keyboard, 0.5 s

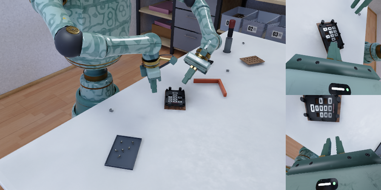R 45 588 935, 10 99 14, 17 12 -98, 16. L 189 611 1031, -56 70 -45, -77 -25 59, 0. Base. Camera 1446, 0 55 83, 100 0 0

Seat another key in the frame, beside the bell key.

R> d55 f38 w48 k5 e22 j8 L> a6 f18 s6 k15 e11 l3
